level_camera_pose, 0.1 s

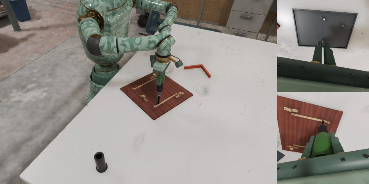R 111 604 744, 0 100 0, -44 0 -90, 36. L 168 754 1190, 0 100 0, 13 0 99, 6. Base. Camera 792, 0 68 74, 100 0 0
R528651436500600500456500410036 L542689548500600500513500599006 B500500500

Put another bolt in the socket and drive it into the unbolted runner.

R528651436500600500456500410001 L542689547503600499513500599008
